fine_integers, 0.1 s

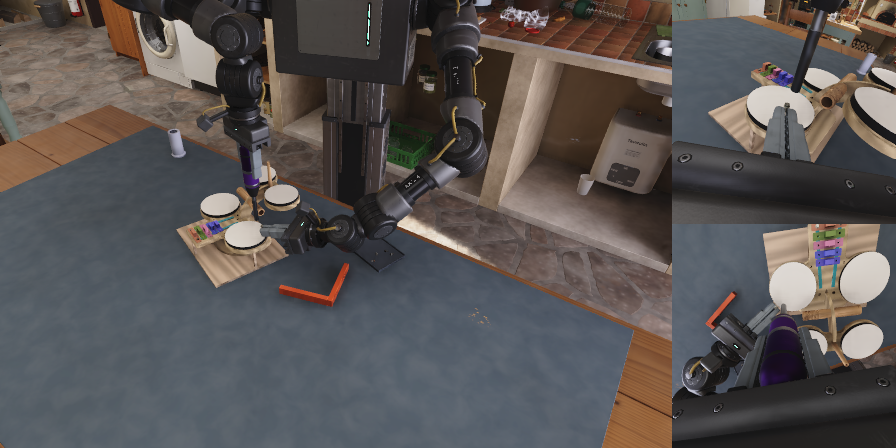R 489 -104 268, 0 0 -100, -55 -84 0, 35. L 499 -78 104, -8 -97 -24, -100 8 1, 2. Camera 1305 314 823, -76 -20 -62, -26 96 0
48890,-10422,26846,-30110,8950,-21,3470,49917,-7842,10360,13143,-14228,10265,175

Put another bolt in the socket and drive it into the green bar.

48857,-10410,26961,-30113,8914,-39,2490,49774,-9543,10039,13104,-14255,10351,0
